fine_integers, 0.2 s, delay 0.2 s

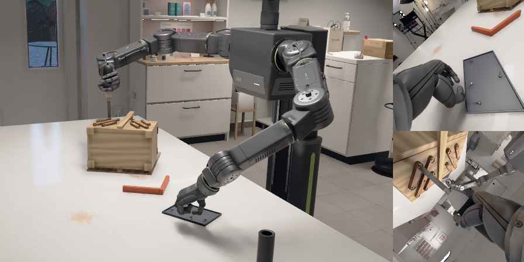R 586 -247 289, 78 60 -19, -62 76 -16, 0, tips 13 39 102, 17 47 104, 5 28 97, -11 39 103, -23 39 91. L 520 325 24, -14 -17 -97, -77 63 0, 3, tips 14 -28 90, 15 -51 92, 6 -36 62, -9 -34 56, -18 -33 50. Base. Camera 1152 1484 622, -47 -84 -26, -88 48 4
58637,-24698,28876,-7057,16240,3542,0,1334,3942,10155,1728,4700,10394,466,2769,9672,-1054,3907,10258,-2333,3903,9097,51988,32493,2392,12569,-26521,1440,302,1420,-2826,9042,1506,-5131,9165,555,-3646,6240,-856,-3364,5567,-1816,-3287,4977,0,0,0

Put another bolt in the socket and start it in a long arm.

58596,-24694,28944,-7073,16276,3535,0,1132,4994,9709,1662,3668,10057,467,2757,9653,-1054,3903,10258,-2183,3772,9015,51655,32184,2023,12569,-26522,1442,270,1428,-2875,9031,1480,-5105,9179,550,-3692,6212,-857,-3365,5579,-1775,-3321,4885,1,-16,0
